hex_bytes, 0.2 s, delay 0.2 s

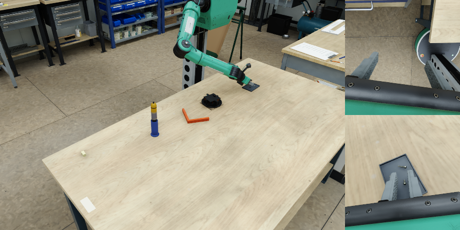R 550 918 1648, 71 59 38, 48 0 -88, 20. L 861 553 2238, 0 100 0, -85 0 -53, 92. Base. Camera 960, 0 59 81, 100 0 0

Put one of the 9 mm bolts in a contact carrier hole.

7CF80A81A83580B7F9D84800800800800800800290800800800
